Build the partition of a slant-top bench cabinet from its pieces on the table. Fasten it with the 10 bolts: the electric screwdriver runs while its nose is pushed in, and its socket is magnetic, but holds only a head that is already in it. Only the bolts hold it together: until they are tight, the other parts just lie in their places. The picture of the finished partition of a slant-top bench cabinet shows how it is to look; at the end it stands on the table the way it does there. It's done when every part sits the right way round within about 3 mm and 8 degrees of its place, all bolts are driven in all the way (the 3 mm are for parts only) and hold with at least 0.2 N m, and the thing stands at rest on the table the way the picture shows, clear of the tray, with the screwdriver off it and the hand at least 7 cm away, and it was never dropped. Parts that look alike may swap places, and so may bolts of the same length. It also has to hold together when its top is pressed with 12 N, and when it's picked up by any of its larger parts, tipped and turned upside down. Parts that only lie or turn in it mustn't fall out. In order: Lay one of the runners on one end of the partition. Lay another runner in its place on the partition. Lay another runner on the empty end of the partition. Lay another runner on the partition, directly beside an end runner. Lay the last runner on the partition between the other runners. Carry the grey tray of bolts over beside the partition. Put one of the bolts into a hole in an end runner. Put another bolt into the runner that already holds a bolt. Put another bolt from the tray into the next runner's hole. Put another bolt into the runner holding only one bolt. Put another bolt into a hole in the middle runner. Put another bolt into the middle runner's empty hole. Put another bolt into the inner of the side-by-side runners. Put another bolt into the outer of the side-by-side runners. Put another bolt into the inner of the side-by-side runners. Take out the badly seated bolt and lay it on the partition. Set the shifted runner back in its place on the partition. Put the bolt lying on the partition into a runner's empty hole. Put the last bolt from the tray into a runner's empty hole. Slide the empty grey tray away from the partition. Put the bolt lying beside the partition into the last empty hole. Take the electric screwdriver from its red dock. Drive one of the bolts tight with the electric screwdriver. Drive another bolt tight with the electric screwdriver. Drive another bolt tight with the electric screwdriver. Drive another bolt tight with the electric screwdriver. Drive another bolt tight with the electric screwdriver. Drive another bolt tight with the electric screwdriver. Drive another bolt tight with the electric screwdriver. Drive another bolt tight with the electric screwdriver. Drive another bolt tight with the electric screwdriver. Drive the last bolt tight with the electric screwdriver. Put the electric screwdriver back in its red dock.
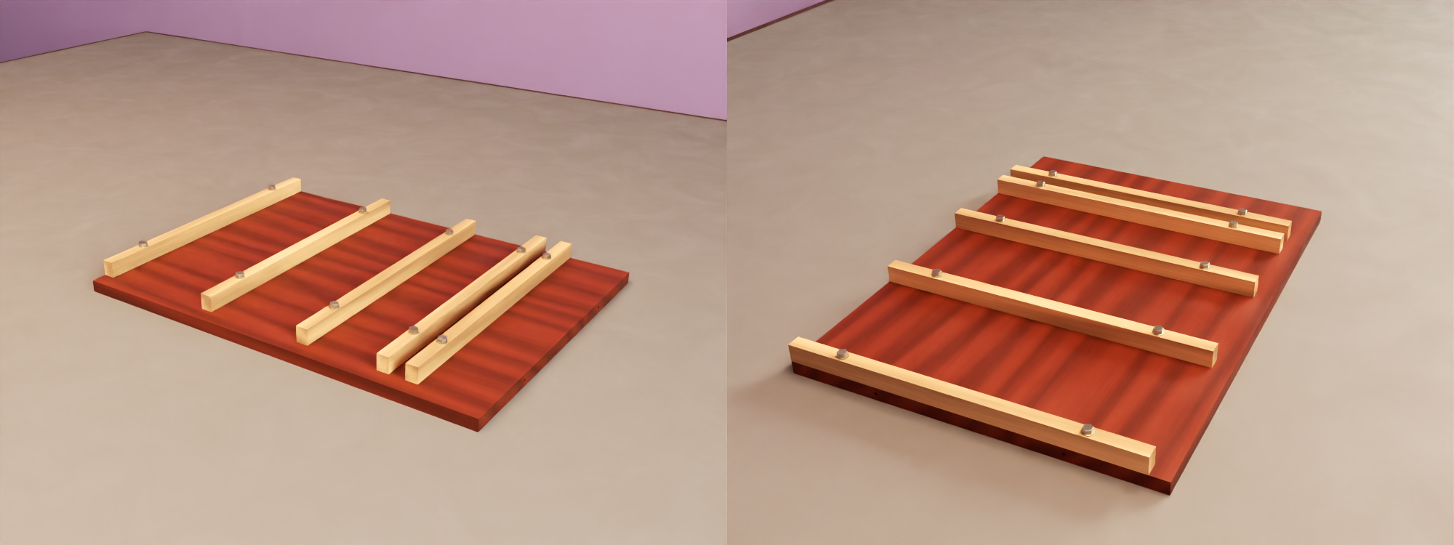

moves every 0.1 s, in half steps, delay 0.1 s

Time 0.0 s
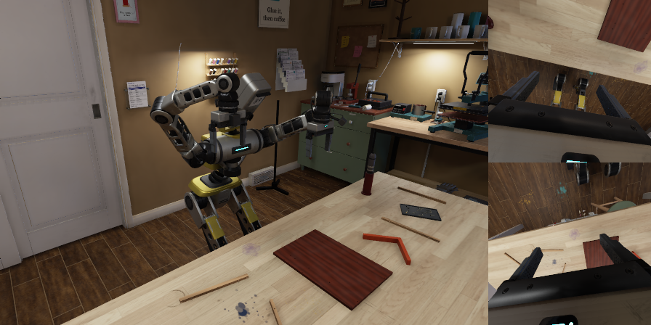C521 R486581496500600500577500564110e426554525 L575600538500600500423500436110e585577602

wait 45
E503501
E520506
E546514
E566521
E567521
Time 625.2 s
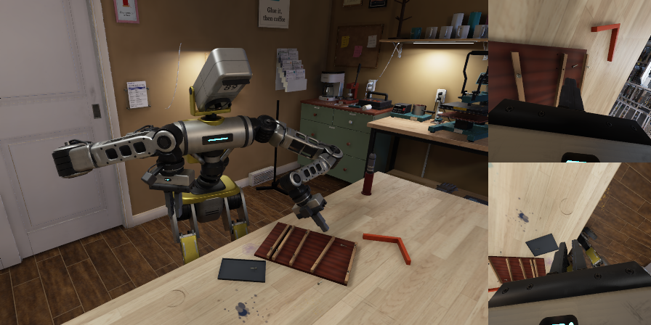C521 R452608430500600500402500520011e384572442 L573652480560577477563437454000e589606546

hold
hold
hold
hold
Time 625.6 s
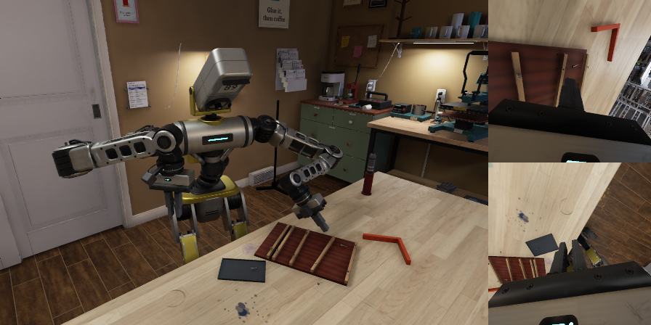C521 R452608430500600500402500520011e384572442 L573652480560577477563437454000e589606546

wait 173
L497498498501500503500
L488492493503498511500
L474486485507498520514e501490475
L457478475510496531509
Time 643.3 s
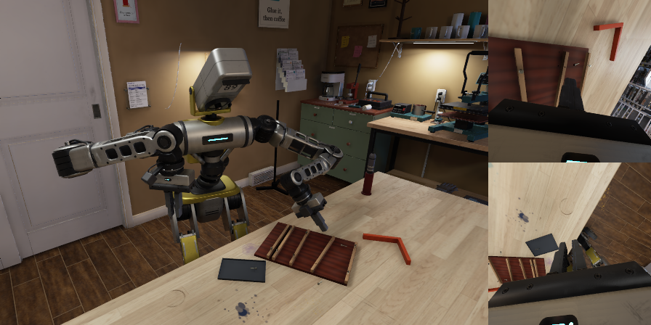C521 R452608431500600500402500520011e384572442 L571651478554582480568444453000e589605543

L443470467513494542515e497486450
L430464458515494550500e495474440
L426462456517494551500e492470438
L431466463516494548500e491474447
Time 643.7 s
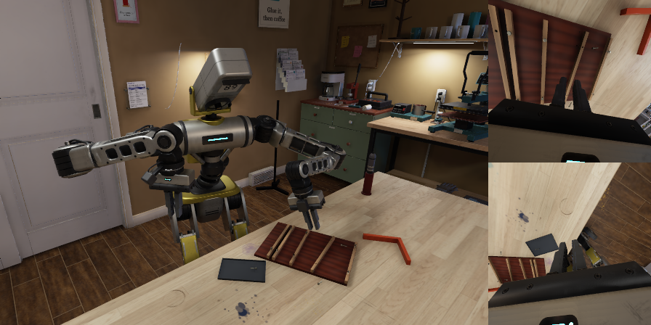C521 R452607430500600500402500520011e384572442 L558644471527596490583471452014e588602534

L443474470514494540500
L462482478509496528500
L478488485506498517500
L490494494
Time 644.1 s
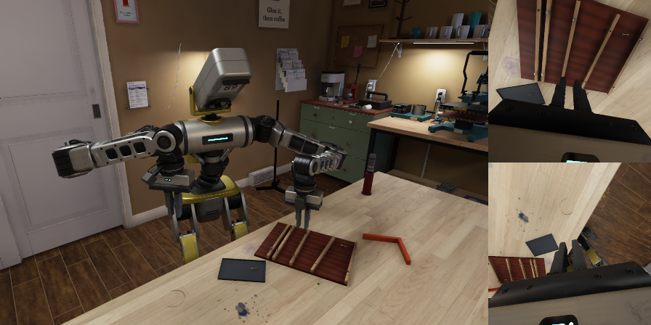C521 R452608430500600500402500520011e384572442 L547639465501600500589499454015e586599524

hold
hold
hold
hold
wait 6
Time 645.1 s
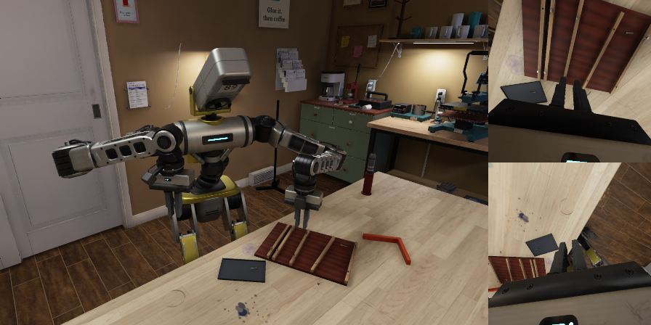C521 R452608430500600500402500520011e384572442 L547638465500600500589500454015e586599523

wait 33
L505504499
L515512497500502500500
L529524498500504500500
L539534500500504500500
L547538502500506500500
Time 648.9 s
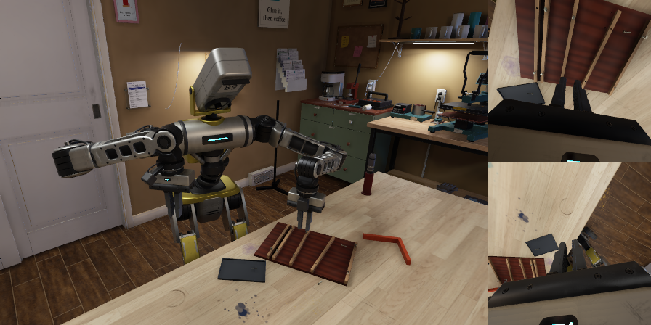C521 R452608430500600500402500520011e384572442 L550641464500600500588500453015e586600525

L550538501500508500500
L548538500500508500500
L546540501498506499500
L542540499498506499500
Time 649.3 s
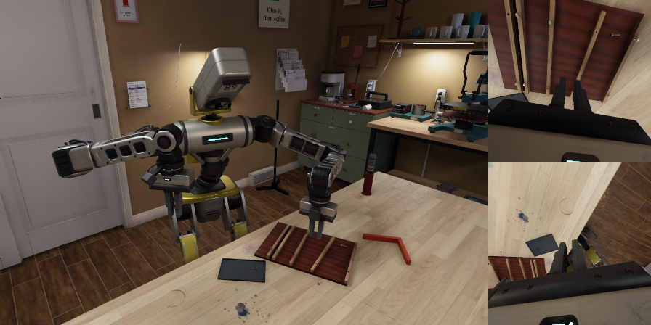C521 R452608430500600500402500520011e384572442 L561650464500600500586500448015e588601531

L538538499500506500500
L528532500500504500500
L513526501
L503522502
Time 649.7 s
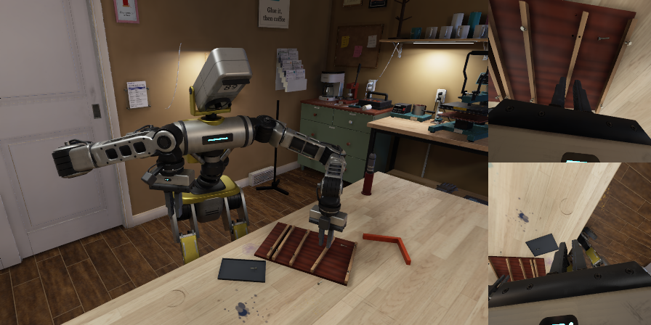C521 R452608430500600500402500520011e384572442 L569658464500600500583500445015e588603534

L497520501
L497518501
L498514499
L498510499
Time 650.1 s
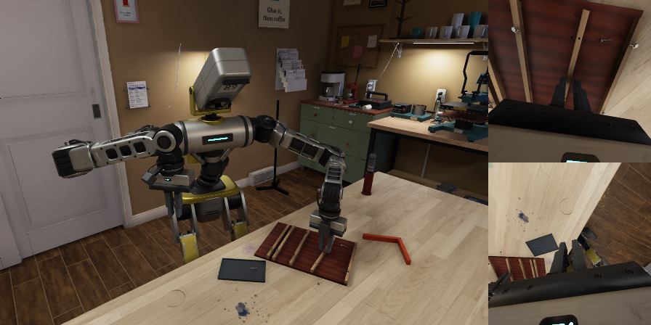C521 R452608430500600500402500520011e384572442 L569663465500600500583500445015e588604534

L499508502
L499506502
L500504500
hold
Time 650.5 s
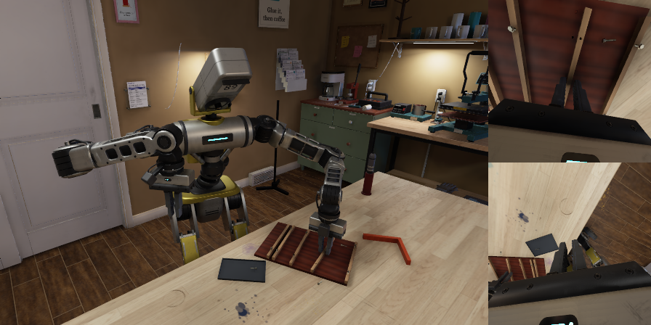C521 R452608430500600500402500520011e384572442 L569664465500600500583499445015e588605534

L500502500
hold
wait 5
L500500500500500500496
hold
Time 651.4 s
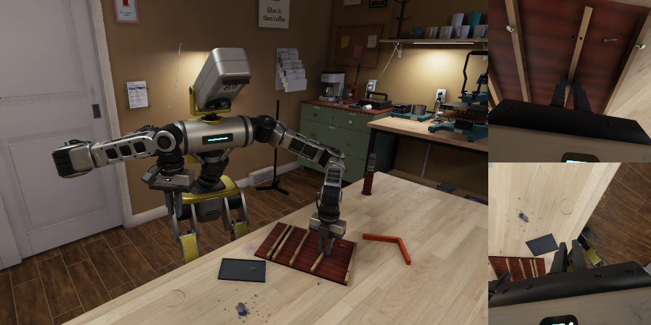C521 R452608430500600500402500520011e384572442 L569665465500600500583500445015e588605534

hold
hold
L500500500500500500496
hold
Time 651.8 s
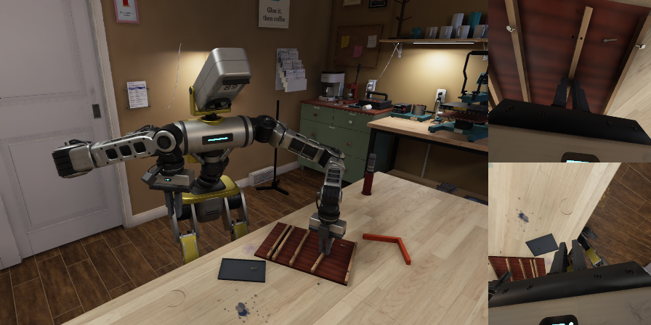C521 R452608430500600500402500520011e384572442 L569665465500600500583500445007e588605534

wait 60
L500498500
L500496500
L500492500
L500488500
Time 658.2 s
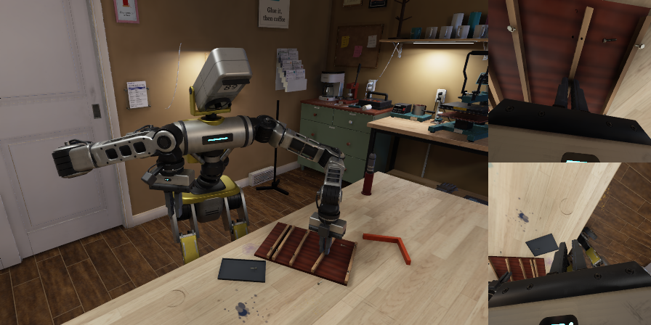C521 R452608430500600500402500520011e384572442 L569664465500600500583500445008e588605534

L500484500
L502484501
L499484502500498500500
L494484503500494500500
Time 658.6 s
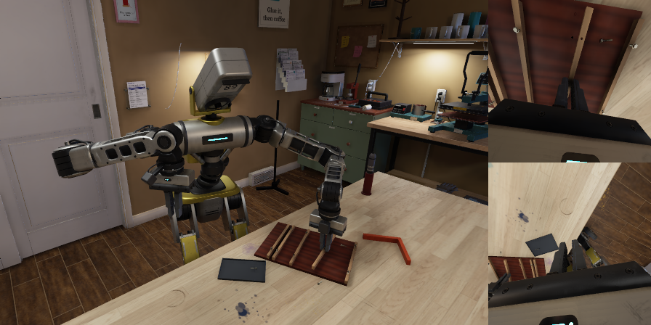C521 R452608430500600500402500520011e384572442 L569660465500600499584499445008e588603534

L491486504500490500500
L492488502500488500500
L494492503500488500500
L495494501500492500500
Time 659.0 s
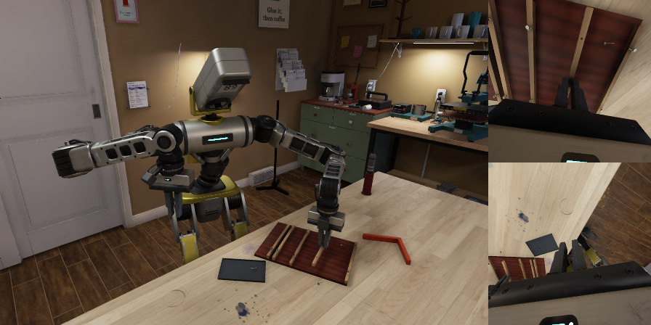C521 R452608430500600500402500520011e384572442 L567658465500600499588499452008e588603535

L497498501500496500500
hold
hold
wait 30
L501504498
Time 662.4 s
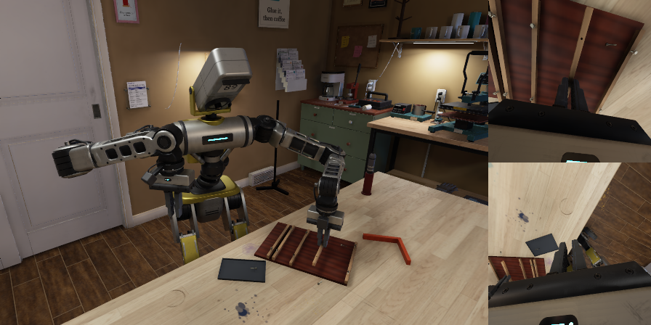C521 R452608430500600500402500520011e384572442 L566657466500600499589499454008e588603535

L503508499500498500500
L504514500
L505518499499500502500
L504522498
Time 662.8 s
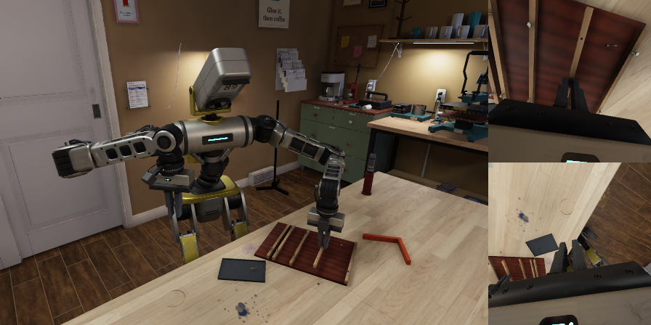C521 R452608430500600500402500520011e384572442 L567660465500600499589499455008e588603535

L503522499
L500518500
L500514500
L500510500
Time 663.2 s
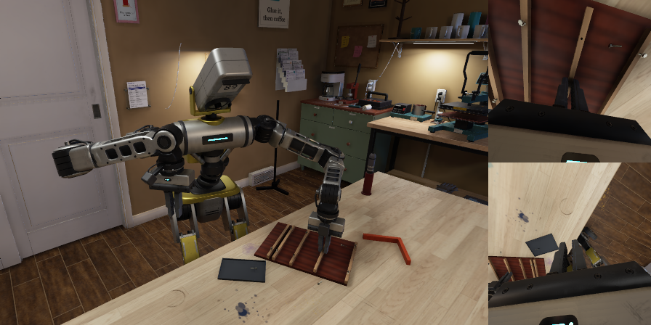C521 R452608430500600500402500520011e384572442 L568664465500600499589500454008e588605535

L498508499
L497508501
hold
L497510501502500501500
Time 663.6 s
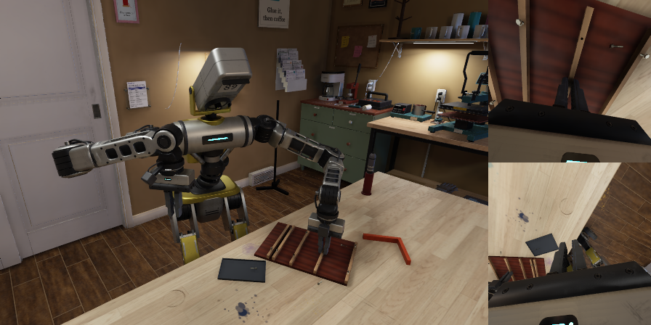C521 R452607431500600500402500520011e384572442 L568665465500600499589499454008e588605535

hold
hold
hold
hold
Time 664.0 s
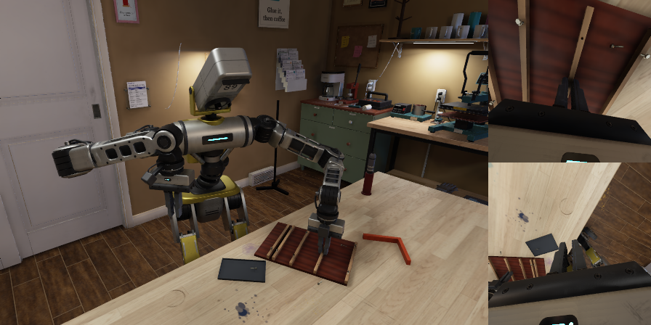C521 R452608431500600500402500520011e384572442 L568665465500600499589500455008e587605535

hold
hold
hold
hold
hold
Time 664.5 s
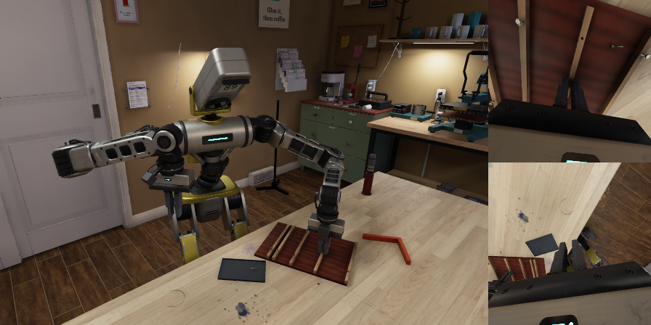C521 R452608431500600500402500520011e384572442 L568665465500600499589500455008e587605535

hold
hold
L497506501500500500507
hold
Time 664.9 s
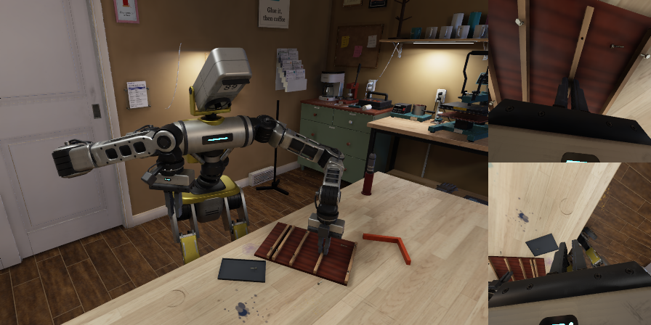C521 R452608431500600500402500520011e384572442 L567665465500600499589500455015e587606535

L500504500
hold
hold
hold
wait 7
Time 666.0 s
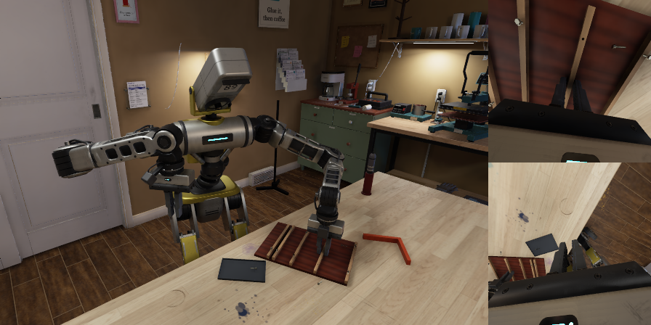C521 R452608430500600500402500520011e384572442 L567666465500600499589500455015e587606535

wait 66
L500498500
L500492500
L500480500
L502468501500496500500
L503462502499490497500
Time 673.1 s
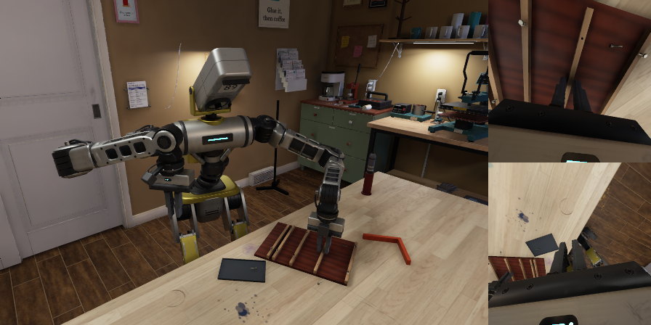C521 R452608430500600500402500520011e384572442 L567663465500600499589499455015e588605535

L506466506496476491500
L510474510492458486500
L516486516486440480500
L521492519482428476503
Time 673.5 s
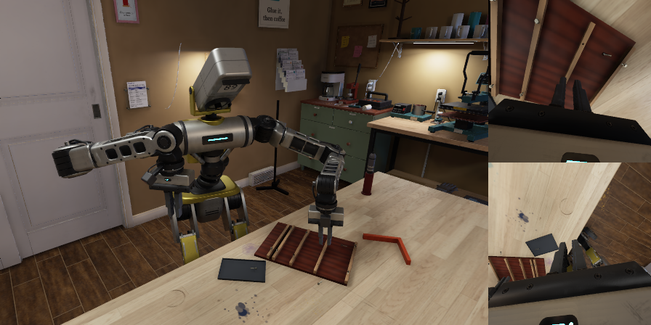C521 R452608430500600500402500520011e384572442 L569656467508600495597491478015e589603537

L525494521477422475500
L524496523472420477495
L522498522466420478500
L520498521462424478500
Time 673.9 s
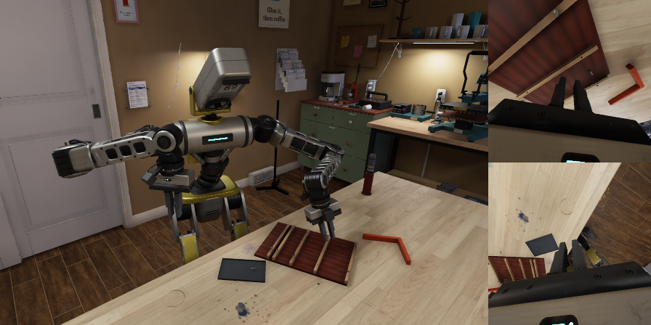C521 R452608430500600500402500520011e384572442 L575655472534593487586475545013e590604543

L521498524458426481500e500510521
L521498524454428483500
L519498520456436484500
L514498515461448487500
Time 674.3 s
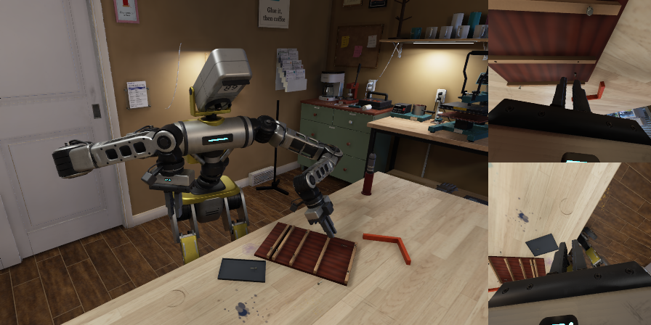C521 R452608431500600500402500520011e384572442 L579655476552584482552486584013e589606547

L510498510471464490500
L506498506482478495500
hold
hold
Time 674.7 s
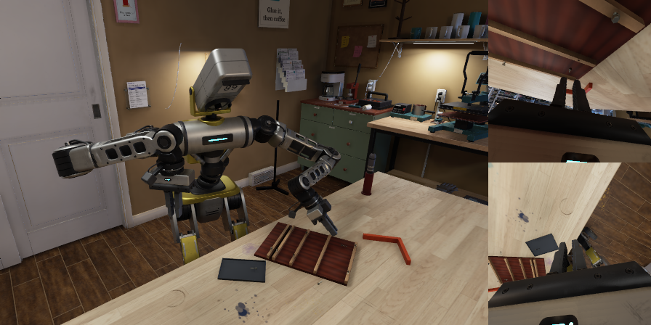C521 R452608430500600500402500520011e384572442 L581654478561577481529501596013e588609548

L500502500500500500500
hold
hold
hold
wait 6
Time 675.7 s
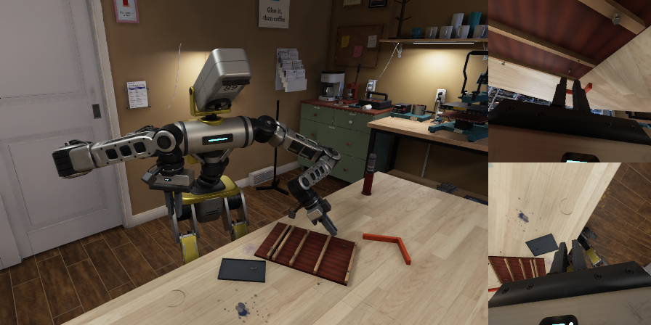C521 R452608430500600500402500520011e384572442 L581654478561577481529501596013e588609548

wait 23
L503502499
L505508499
L511516497500502500500
L515522495
L519526495500502500500
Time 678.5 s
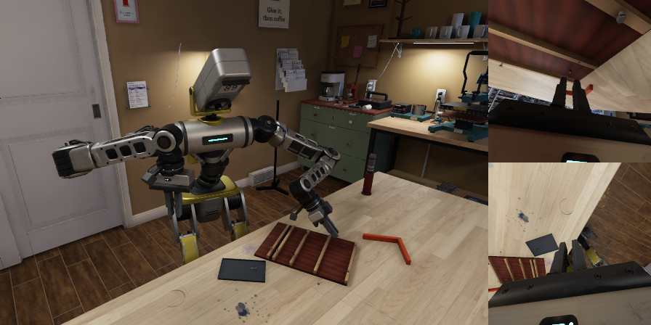C521 R452608430500600500402500520011e384572442 L583657478561577480530501595013e588610549

L522530494
L521528496500502500500
L518524497
L514518496
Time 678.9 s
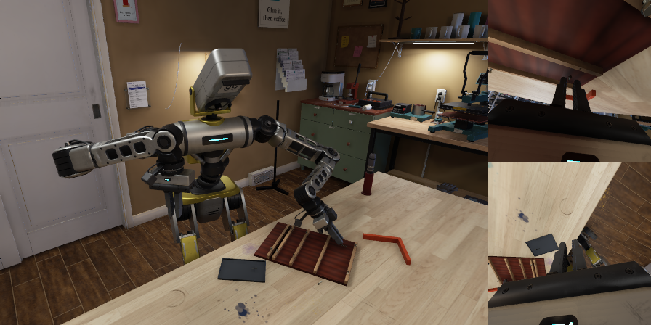C521 R452608430500600500402500520011e384572442 L587663476561577480531500595013e588610551

L512512495
L506508497
L504506498
L503506499
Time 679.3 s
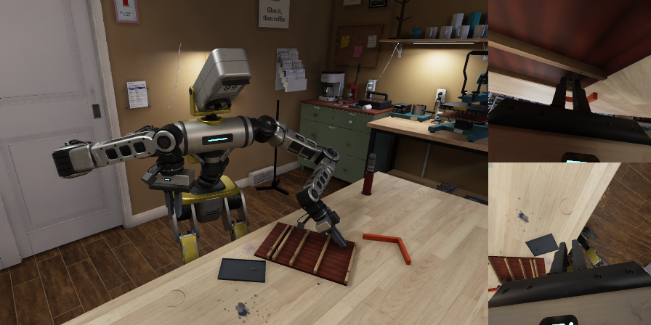C521 R452607431500600500402500520011e384572442 L589665476561577480531500595013e588610551

hold
L502506501500500500487
hold
hold
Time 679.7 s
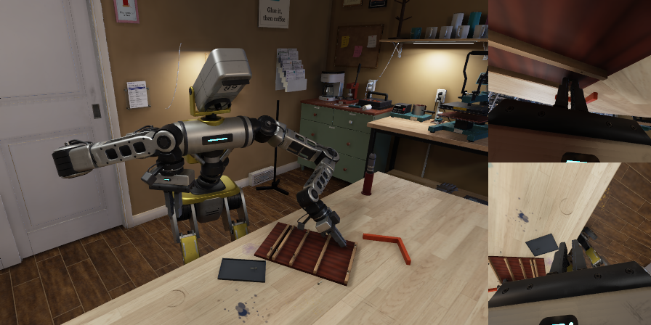C521 R452608431500600500402500520011e384572442 L589665476561576479531500595006e588610551

hold
hold
hold
hold
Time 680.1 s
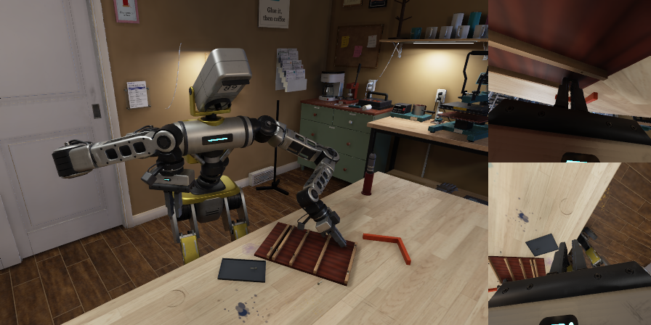C521 R452608431500600500402500520011e384572442 L589665476561576479531501595006e588611551

hold
hold
hold
hold
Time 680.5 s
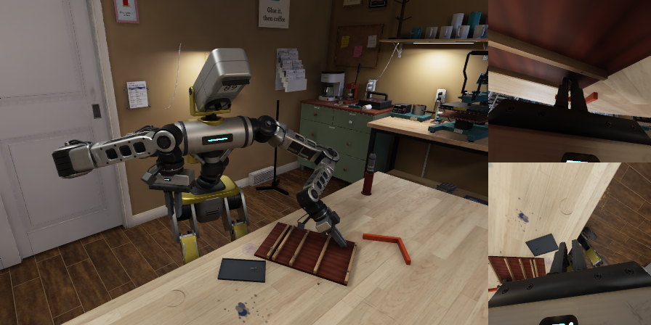C521 R452608431500600500402500520011e384572442 L589665476561576479531501595006e588611551

hold
hold
hold
hold
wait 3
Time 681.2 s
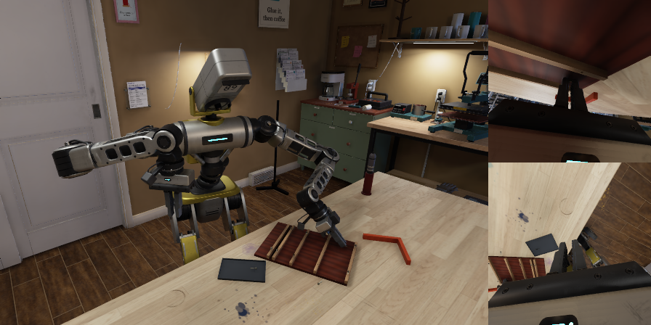C521 R452608431500600500402500520011e384572442 L589665476561576479531501595006e588611551

hold
hold
hold
hold
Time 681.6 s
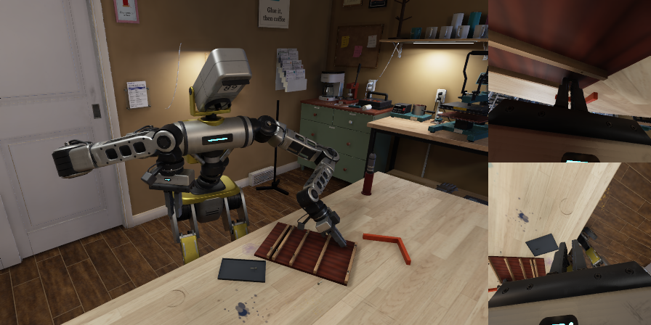C521 R452608431500600500402500520011e384572442 L589665476561576479531501595006e588611551

L502500501
L502490501
L502476501501500503500
L500464500501500505500
